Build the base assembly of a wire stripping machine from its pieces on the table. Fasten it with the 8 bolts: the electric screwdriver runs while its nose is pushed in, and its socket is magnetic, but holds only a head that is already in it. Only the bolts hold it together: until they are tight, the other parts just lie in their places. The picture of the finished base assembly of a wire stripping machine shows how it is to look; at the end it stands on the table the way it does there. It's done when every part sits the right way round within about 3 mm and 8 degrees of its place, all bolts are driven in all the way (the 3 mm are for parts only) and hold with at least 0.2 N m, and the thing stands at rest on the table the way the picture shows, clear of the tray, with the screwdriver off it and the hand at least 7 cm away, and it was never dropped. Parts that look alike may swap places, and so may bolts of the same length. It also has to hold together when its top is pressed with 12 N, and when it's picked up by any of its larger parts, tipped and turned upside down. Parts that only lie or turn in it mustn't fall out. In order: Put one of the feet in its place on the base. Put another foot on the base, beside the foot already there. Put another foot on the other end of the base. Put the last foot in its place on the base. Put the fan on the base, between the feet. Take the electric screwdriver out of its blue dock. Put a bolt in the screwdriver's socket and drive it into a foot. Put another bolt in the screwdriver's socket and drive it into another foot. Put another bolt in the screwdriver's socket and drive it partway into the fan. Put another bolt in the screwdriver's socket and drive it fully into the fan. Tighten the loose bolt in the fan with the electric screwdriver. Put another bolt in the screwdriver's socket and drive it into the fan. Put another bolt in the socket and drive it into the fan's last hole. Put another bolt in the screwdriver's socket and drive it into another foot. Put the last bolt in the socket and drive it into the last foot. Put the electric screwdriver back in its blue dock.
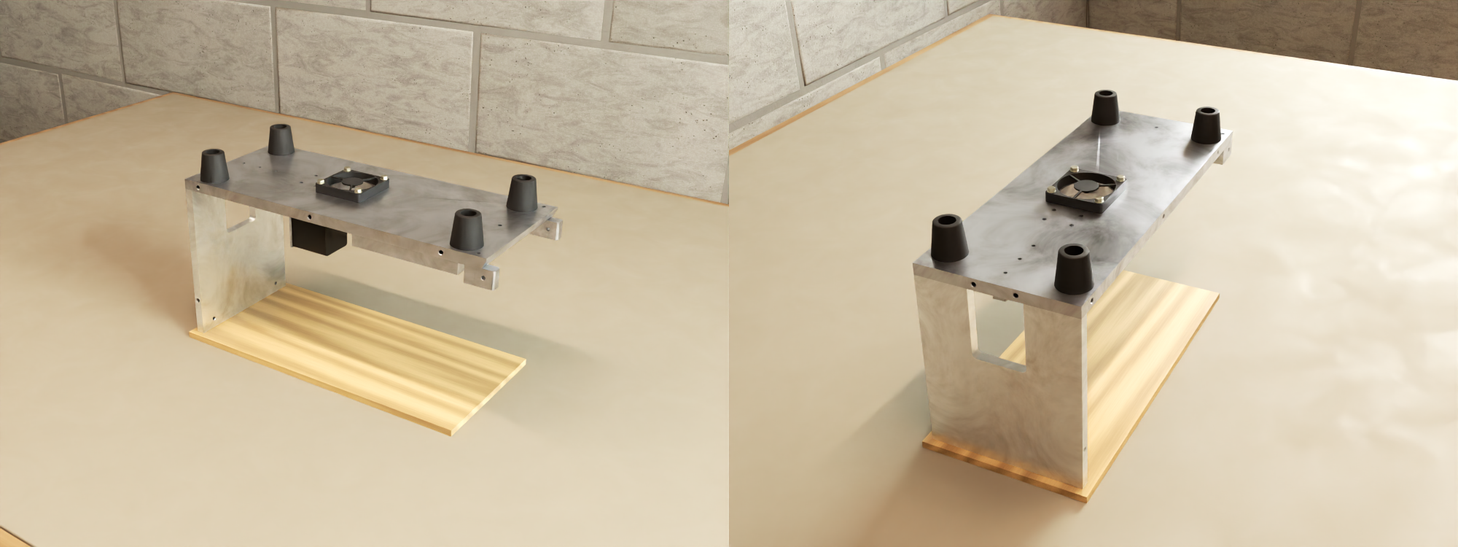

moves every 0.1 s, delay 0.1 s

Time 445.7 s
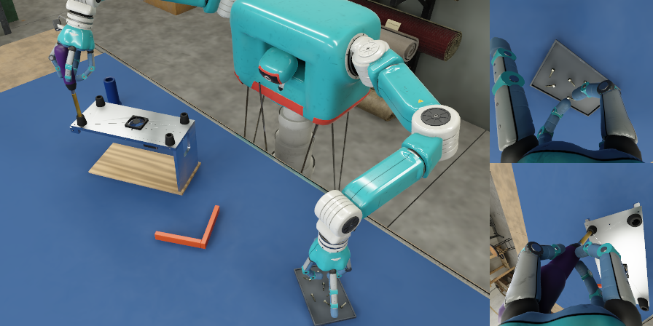C542 R392649500472589465595531503024t500479621i517500618m500516618r479500620e420621587 L546716397500600500600500507008t500511611i595500609m500489611r405500609e602646440

R501501500t499524484i485489491m489485491r534491473
R501500500t499524485i485489492m489485492r534491474
R501500500t499524485i485489492m489485492r534491474
R500500500t499524485i485489492m489485492r534491474
R500500500t499524484i485489491m489485491r534491473
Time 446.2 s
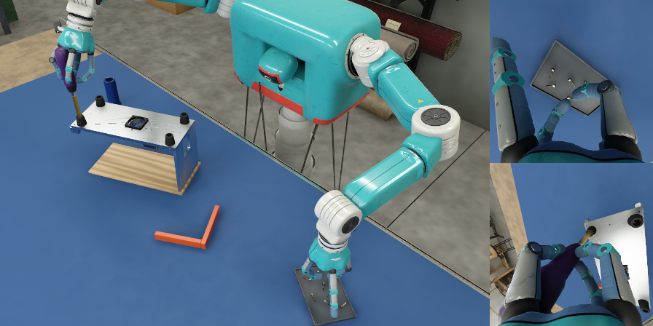C542 R391651500472589465595531503024t500479621i517500618m500516618r479500620e420622587 L546716397500600500600500507008t500511611i595500609m500489611r405500609e602646440

Rt499524484i485489491m489485491r534491473
R501499501t499524485i485489492m489485492r534491474
R502498501t499524485i485489492m489485492r534491474
Rt499524485i485489492m489485492r534491474
R502498502t499524484i485489491m489485491r534491473
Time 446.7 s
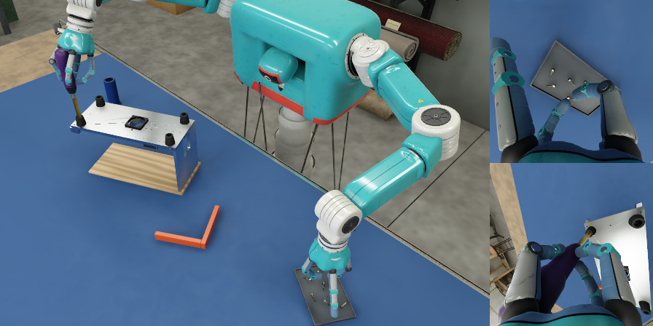C542 R391652500472589465595531503024t500479621i517500618m500516618r479500620e420622587 L546716397500600500600500507008t500511611i595500609m500489611r405500609e602646440

Rt499524484i485489491m489485491r534491473
R501499502t499524485i485489492m489485492r534491474
R500498502t499524485i485489492m489485492r534491474
Rt499524485i485489492m489485492r534491474
R500498501t499524485i485489492m489485492r534491473
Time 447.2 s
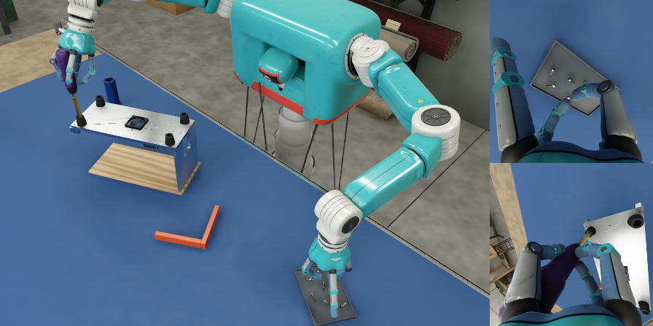C542 R391652500472589465595531503024t500479621i517500618m500516618r479500620e420622588 L546716397500600500600500507008t500511611i595500609m500489611r405500609e602646440

R500499500t499524484i485489491m489485491r534491473
Rt499524485i485489492m489485492r534491474
Rt499524485i485489492m489485492r534491474
R501498500t499524485i485489492m489485492r534491474
Rt499524485i485489492m489485492r534491474
Rt499524485i485489492m489485492r534491474
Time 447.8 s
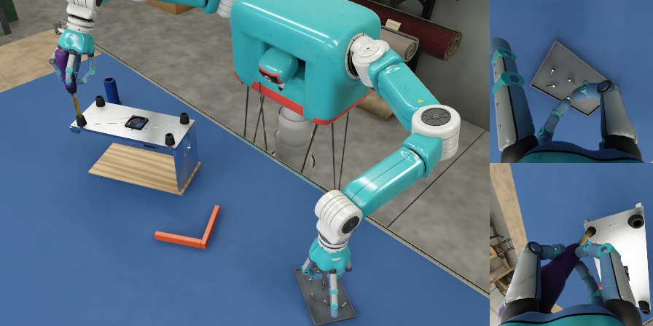C542 R391652500472590465595531503024t500479621i517500618m500516618r479500620e420622587 L546716397500600500600500507008t500511611i595500609m500489611r405500609e602646440

Rt499524485i485489492m489485492r534491474
Rt499524485i485489492m489485492r534491474
Rt499524485i485489492m489485492r534491474
R501499501t499524485i485489492m489485492r534491474
R501501501t499524485i485489492m489485492r534491474
R501502501t499524485i485489492m489485492r534491474
R501503501t499524485i485489492m489485492r534491474
R500504501t499524485i485489492m489485492r534491473 L500499500
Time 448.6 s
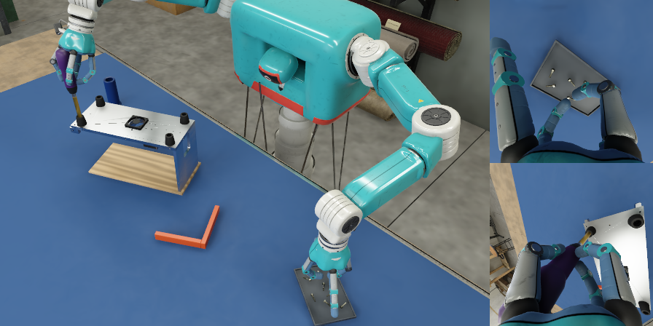C542 R392652500472589465595531503024t500479621i517500618m500516618r479500620e420622588 L546716397500600500600500507008t500511611i595500609m500489611r405500609e602647440

Rt499524485i485489492m489485492r534491473
R500503501t499524485i485489492m489485492r534491474
R500504501t499524485i485489492m489485492r534491474
R499504501t499524485i485489492m489485492r534491474
R499504501t499524485i485489492m489485492r534491473
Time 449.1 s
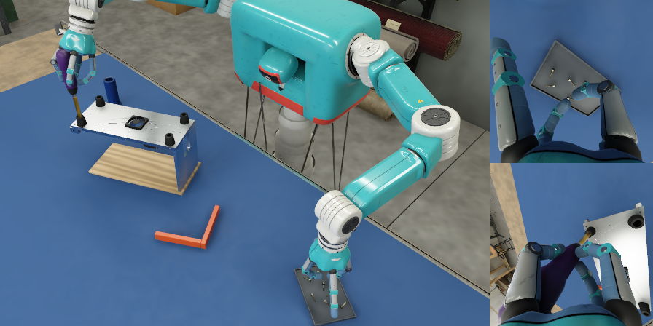C542 R392653500471589465595532503024t500479621i517500618m500516618r479500620e420622588 L546716397500600500600500507008t500511611i595500609m500489611r405500609e602647440

R500504501t499524484i485489492m489485492r534491473
R501504501t499524485i485489492m489485492r534491474
R501504501t499524485i485489492m489485492r534491474
R501505500t499524485i485489492m489485492r534491474
Rt499524485i485489492m489485492r534491473
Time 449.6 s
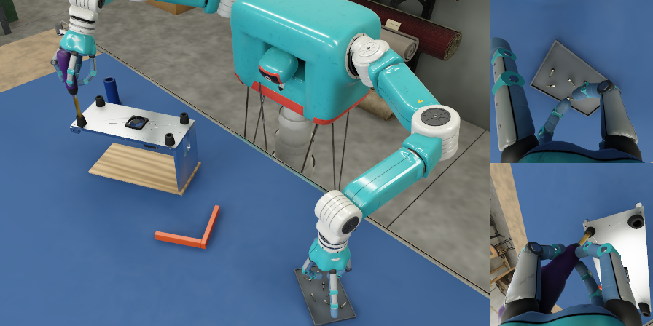C542 R392653500471589464595532503024t500479621i517500618m500516618r479500620e419622588 L546716397500600500600500507008t500511611i595500609m500489611r405500609e602647440

R500504499t499524485i485489492m489485492r534491473
R500504499t499524485i485489492m489485492r534491474
R500505499t499524485i485489492m489485492r534491474
R499505500t499524485i485489492m489485492r534491474
Rt499524484i485489492m489485492r534491473
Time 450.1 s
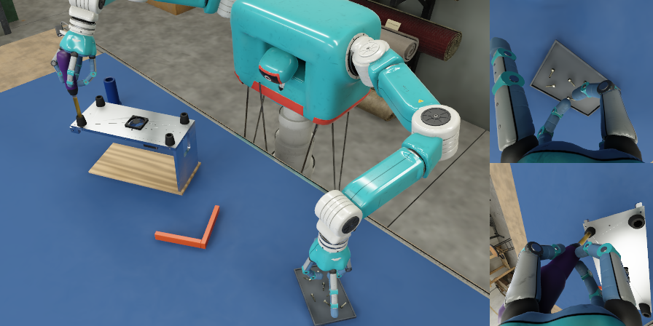C542 R392653500471589465595532503024t500479621i517500618m500516618r479500620e420623588 L546716397500600500600500507008t500511611i595500609m500489611r405500609e602647440

R500504501t499524484i485489492m489485492r534491473
Rt499524485i485489492m489485492r534491474
R500505501t499524485i485489492m489485492r534491474
Rt499524485i485489492m489485492r534491474
Rt499524485i485489492m489485492r534491473
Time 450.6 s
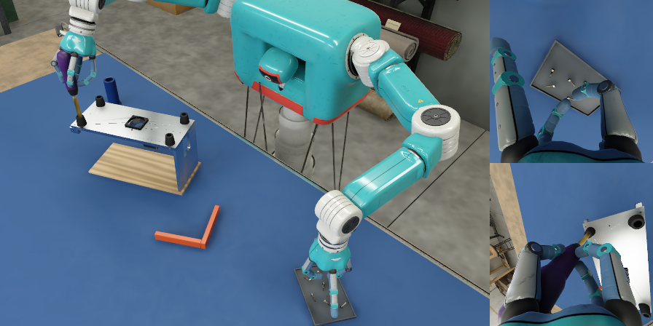C542 R392653500471589465595532503024t500479621i517500618m500516618r479500620e419623588 L546716397500600500600500507008t500511611i595500609m500489611r405500609e602647440

R500505500t499524485i485489492m489485492r534491473
Rt499524485i485489492m489485492r534491474
Rt499524485i485489492m489485492r534491474
R500505500t499524485i485489492m489485492r534491474
Rt499524485i485489492m489485492r534491473
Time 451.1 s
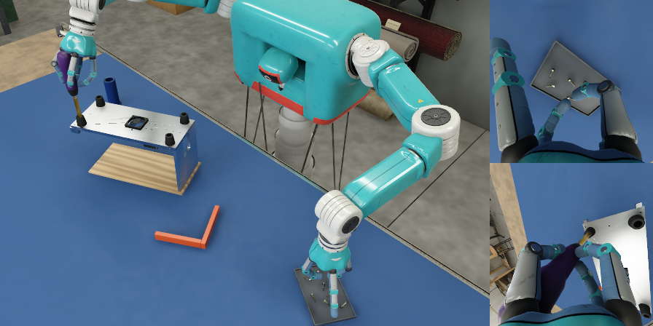C542 R392654500471589465595532503024t500479621i517500618m500516618r479500620e419623588 L546716397500600500600500507008t500511611i595500609m500489611r405500609e602647440

Rt499524485i485489492m489485492r534491473
R500505500t499524485i485489492m489485492r534491474
Rt499524485i485489492m489485492r534491474
Rt499524485i485489492m489485492r534491474
R500505500t499524485i485489492m489485492r534491473
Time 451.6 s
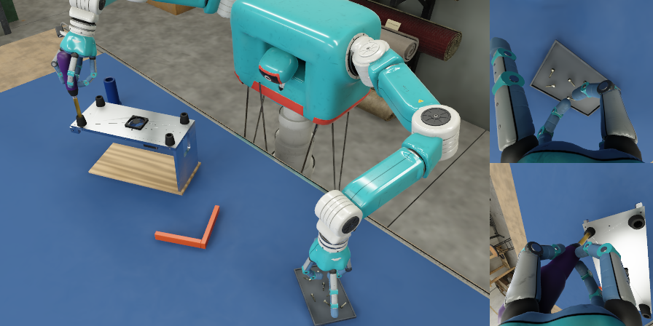C542 R392654500471589465595532503024t500479621i517500618m500516618r479500620e419623588 L546716397500600500600500507008t500511611i595500609m500489611r405500609e602647440

Rt499524485i485489492m489485492r534491473
Rt499524485i485489492m489485492r534491474
R500505500t499524485i485489492m489485492r534491474
Rt499524485i485489492m489485492r534491473
R500505501t499524485i485489492m489486492r534491473
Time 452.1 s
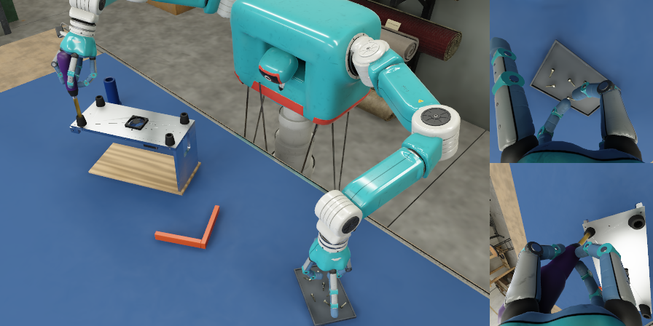C542 R392654500471589465595532503024t500479621i517500618m500516618r479500620e419623588 L546716397500600500600500507008t500511611i595500609m500489611r405500609e602647440

Rt499524485i485489492m489486492r534491474
R500505500t499524485i485489492m489486492r534491474
R500505500t499524485i485489492m489486492r534491474
Rt499524485i485489492m489486492r534491474
Rt499524485i485489492m489486492r534491474
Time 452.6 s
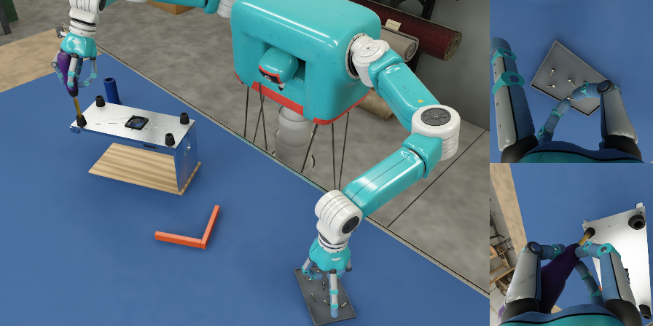C542 R392654500471589465595532503024t500479621i517500618m500516618r479500620e419623588 L546716397500600500600500507008t500511611i595500609m500489611r405500609e602647440

R500505500t499524485i485489492m489486493r534491474
Rt499524485i485489492m489486493r534491474
Rt499524485i485489492m489486493r534491474
R500505500t499524485i485489492m489486493r534491474
Rt499524485i485489492m489486493r534491474
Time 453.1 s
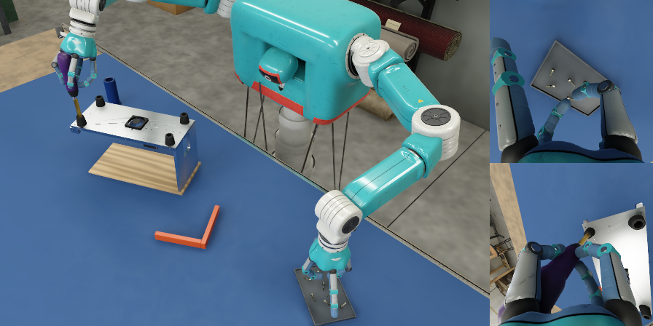C542 R392654500471589465595532503024t500479621i517500618m500516618r479500620e419623588 L546716397500600500600500507008t500511611i595500609m500489611r405500609e602647440

R500505501t498522486i485489492m489486492r533491475
Rt499524485i485489492m489487493r530491479
Rt499525484i485489492m489487493r532491475
Rt499525484i485489492m489487493r534491473e497518496
Rt499525484i484489492m489487493r533491474
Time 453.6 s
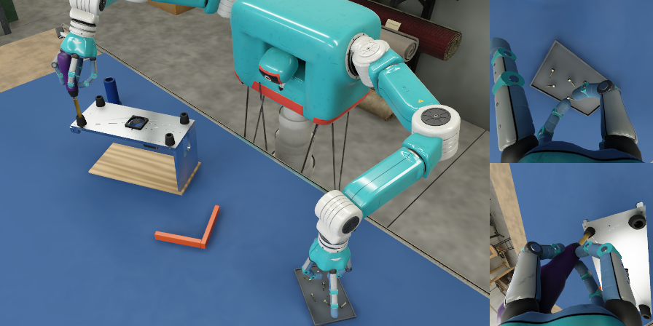C542 R392654500471589464595532503024t500478621i517500618m500516618r480500620e419626588 L546716397500600500600500507008t500511611i595500609m500489611r405500609e602647440

Rt499524485i484489492m489487493r532491475
Rt499524485i484489492m489487494r532491476
Rt499525484i484489492m489487493r532491475
Rt499525484i484489492m489487494r533491475
Rt499525484i484489492m489487493r533491475
Rt499525484i484489491m489487493r532491475
Rt499525484i484489491m489487493r532491475
Rt499525484i484489491m489487493r532491475
Rt499525484i484489491m489487493r532491475
Rt499525484i484489491m489487493r532491475
Rt499525484i484489491m489487493r532491475
Rt499525484i484489491m489487493r532491475
Rt499525484i484489491m489487493r532491475
Rt499525484i484489491m489487493r532491475
Rt499525484i484489491m489487493r532491475
Rt499525484i484489491m489487493r532491475
Rt499525484i484489492m490487494r532491476
Rt499525484i484489492m490487494r532491476
Rt499525484i484489491m490487494r532491475
Rt499525484i484489491m490487494r532491475
Rt499525484i484489491m490487493r532491475
Rt499525484i483489492m490487494r532491476
Rt499525484i483489491m490487494r532491476
Rt499525484i483489491m490488494r532491475
Rt499525484i483489491m490487494r532491476
Rt499525484i483489491m490488494r532491476
Rt499525484i483489491m490488494r532491476
Rt499525484i483489491m490488494r532491476
Rt499525484i483489491m490488494r532491476
Rt499525484i483489491m490488494r532491476
Rt499525484i483489491m490488494r532491476
Rt499525484i483489491m490488494r532491476
Rt499525484i483489491m490488494r532491476
Rt499525484i483489491m490488494r532491476
Rt499525484i483489491m490488494r532491476
Rt499525484i483489491m490488494r532491476
Rt499525483i483489491m490488494r532491476
Rt499525483i483489491m490488494r532491476
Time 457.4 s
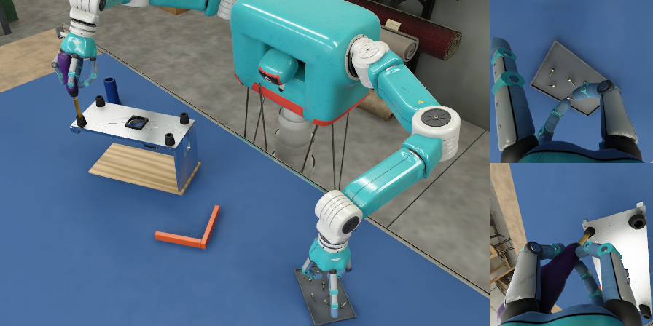C542 R392654500472589464595532503024t500478621i517500618m500516618r480500620e419627588 L546716397500600500600500507008t500511611i595500609m500489611r405500609e602647440

Rt499525484i483489491m490488494r532491476
Rt499525484i483489491m490488494r532491476
Rt499525484i483489491m490488494r532491476
Rt499525484i483489491m490488494r532491476
Rt499525483i483489490m490488494r532491476
Rt499525483i483489490m491488494r532491476
Rt499525483i483489490m491488494r532491476
Rt499525484i483489491m491488494r532491476
Rt499525484i483489491m491488494r532491476
Rt499525483i482489490m491488494r532491476
Rt499525483i482489490m491488494r532491476
Rt499525483i482489490m491488494r532491476
Rt499525483i482489490m491488494r532491476
Rt499525483i482489490m491488494r532491476
Rt499525484i482489490m491488494r532491476
Rt499525484i482489490m491488494r532491476
Rt499525483i482489490m491488494r532491476
Rt499525483i482489490m491488494r532491476
Rt499525483i482489490m491488494r532491476
Rt499525483i482489490m491488494r532491476
Rt499525483i482489490m491488494r532491476
Rt499525483i482489490m491488494r532491476
Rt499525483i482489490m491488494r532491476
Rt499525483i482489490m491488494r532491476
Rt499525484i482489490m491488495r532491477
Rt499525484i482489490m491488495r532491477
Rt499525483i482489490m491488494r532491476
Rt499525483i482489490m491488494r532491476
Rt499525483i482489489m491488494r532491476
Rt499525484i482489490m491488495r532491477
Rt499525484i482489490m491488495r532491477
Rt499525483i482489489m491488494r532491476
Rt499525483i482489489m492488494r532491476 L500499500
R499503500t499525483i482489489m492488494r532491476 L500501500
R499501500t499525484i482489490m492488495r532491477 L500504500
R499497500t499525483i481489489m492488494r532491476 L501509499
R499492500t499525483i481489489m492488494r532491476 L502512499
R499486500t499525483i481489489m492488494r532491476 L502512500
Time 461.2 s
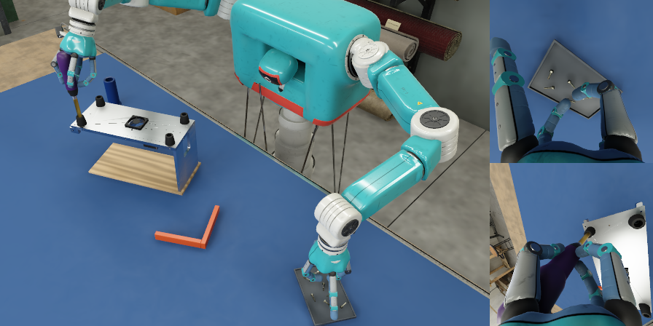C542 R392653500472589465595531503024t500478621i517500618m500516618r480500620e419626587 L546719396500600500600500507008t500511611i595500609m500489611r405500609e601649440

R504478500t499526483i481489489m492488494r532491477 L501510501
R513476500499499501500t499526483i481489489m492487494r532491477 L502509502
R522481498500497500500t499526483i481489489m492488494r532491476 L501508501
R533487495501495500500t499525483i481489489m492487494r532491476 L500506501
R542490493500493500500t499525483i481489489m492487494r532491476 L501504501
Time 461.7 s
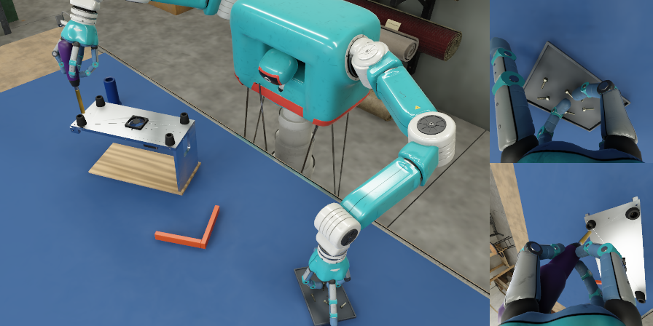C542 R398645499473590464595531506024t500478621i517500618m500516618r480500620e422621585 L546725396500600500600500507008t500511611i595500609m500489611r405500609e601652440

R547493493501491500500t499526483i481489489m492487494r532491477 L502502500
R549494494501489500500t499526483i481489489m492487494r532491476 L501500500
R549493493501489499500t499526483i481489489m492487494r532491476
R547494493501489499500t499525483i481489489m492487494r532491476
R547496493500489500500t499525483i481489489m492487494r532491476 Lm500500501
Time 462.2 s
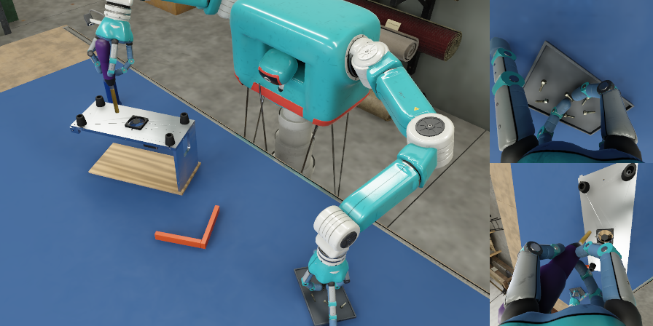C542 R424642494481590462592530524024t500478621i517500618m500516619r480500620e424619581 L547726396500600500600500507008t500510611i595500609m500489611r405500609e601652440

R547497493500489500500t499526483i481489489m492487494r532491477
R548495493500489499500t499526483i481489489m492487494r532491477
R548495494500489499500t499526483i481489489m492487494r532491476
R548496494500489500500t499525483i481489489m492487494r532491476 Lt500501501
R549496494499489500500t499525483i481489488m492487493r532491476
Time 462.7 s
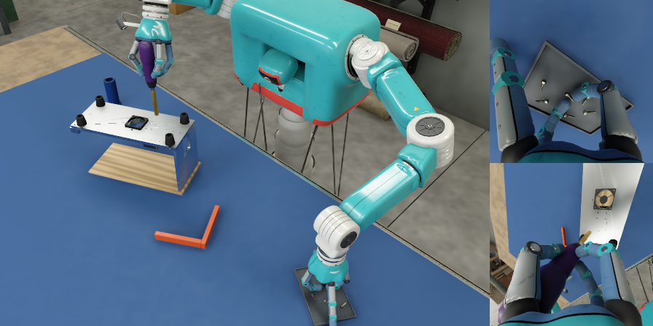C542 R450641489490591459585529543024t500478621i517500618m500516619r480500620e430617573 L546726396500600500600500507008t500511611i595500609m500490611r405500609e601652440

R549494494499489500500t499526483i480489489m492487494r532491477 Lm500499501
R547493493499489500500t499526482i480489488m492487493r532491476
R547493491499489500500i480489488m493487493r532491476
R547494491499490500500t499526483i480489489m493487494r532491477
R546493492499491500500t499525483i480489488m493487493r532491477
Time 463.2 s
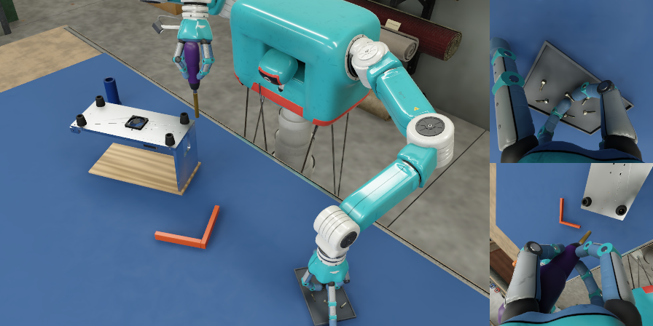C542 R477639485499590456574530560024t500478621i517500618m500516619r480500620e440615563 L546726396500600500600500507008t500511611i595500609m500490611r405500609e601652440

R539493495499493500500t499526483i480489489m493487494r532491477
R528495497499496500500t499526482i480489488m493487493r532491476
R516496498t499526482i480489488m493487493r532491476
R507497499t499526483i480489488m493487493r532491477
Rt499526483i480489488m493487493r532491477 Lt500501502m500498502
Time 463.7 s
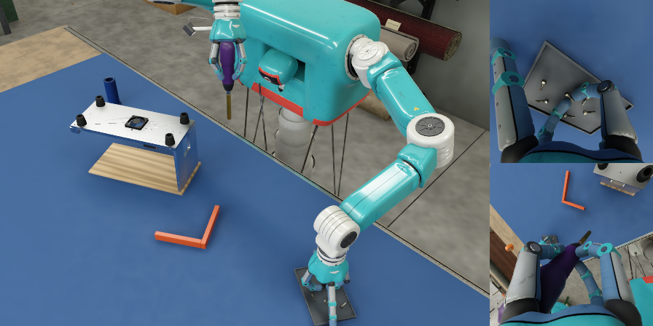C542 R492637482502589455569531565024t500478621i517500618m500516619r480500620e447613558 L546726396500600500600500507008t500511611i595500609m500490611r405500609e601652440

Rt499526483i480489488m493487493r532491477
Rt499526482i480489488m493487493r532491476
Rt499526482i480489488m493487493r532491476
Rt499526483i480489488m493487493r532491477
Rt499526483i480489488m493487493r532491477
Rt499526483i480489488m493487493r532491477 Lt500495500m500505500
Rt499526483i480489488m493487494r532491477
Rt499526483i480489488m493487494r532491477 Lt500495500m500505500
Rt499526483i480489488m493487494r532491477 Lm500503500
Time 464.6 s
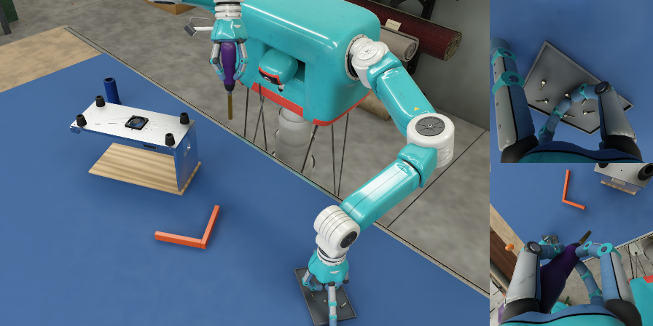C542 R492637482502589455569531565024t500478621i517500618m500516619r480500620e447613558 L547726396500600500600500507000t500506611i595500609m500493611r405500609e601652440

Rt499526483i480489488m493487493r532491477 Lt500498498m500503497
Rt499526483i480489488m493487493r532491477 Lt500497497i498500501m500505496r502500501
Rt499526483i480489488m493487493r532491477 Li497500503r503500503
Rt499526483i480489488m493487493r532491477 Lt500497499i497500503m500506497r503500503
Rt499526483i480489488m493487493r532491477 Li498500502m500507496r502500502
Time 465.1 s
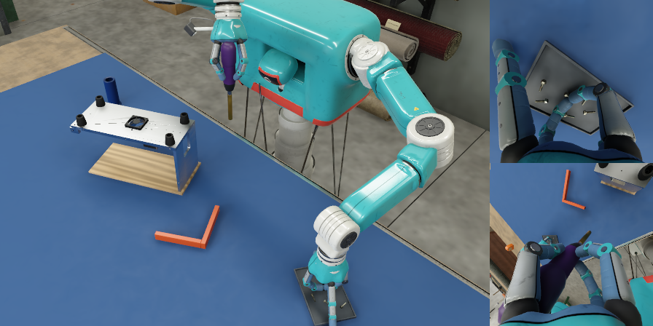C542 R492637482502589455569531565024t500478621i517500618m500516619r480500620e447613558 L547726396500600500600500507000t500505610i592500612m500494611r408500612e601652440

Rt499526483i480489488m493487493r532491477 Lt500496498i497500502m500508495r503500502
Rt499526483i480489488m493487493r532491477 Li497500502r504500503
Rt499526483i480489488m493487493r532491477 Lt500496497i497500502
Rt499526483i480489488m493487493r532491477 Lt500495497i495500503m500509494r505500504
Rt499526483i479489488m494487493r532491477 Lt500495496i494500504m500510492
Rt499526483i479489487m494487493r532491477 L501498501
Rt499526483i479489487m494487493r532491477 L501494501i494500504r506500504
Rt499526482i479489487m494487493r532491477 L501488501m500510493
